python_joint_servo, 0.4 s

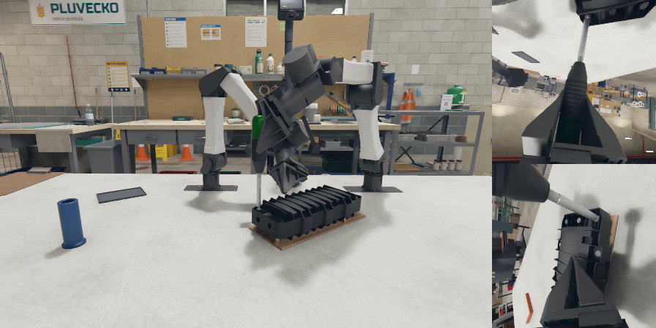R joints 61 1 135 5 128 -89, 354 -63 93, 78 13 -61, -39 -67 -64, 3. L joints 45 28 63 39 60 -23, 395 -127 209, 12 -81 -57, 99 14 0, 35. Camera 1019 -143 312, -97 -3 -22, -3 100 0
right.servo_j([1.059, 0.019, 2.356, 0.089, 2.236, -1.553])
right.gripper.move(0.003)
left.servo_j([0.779, 0.491, 1.108, 0.689, 1.055, -0.409])
left.gripper.move(0.035)

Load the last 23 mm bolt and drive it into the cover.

left.gripper.move(0.025)
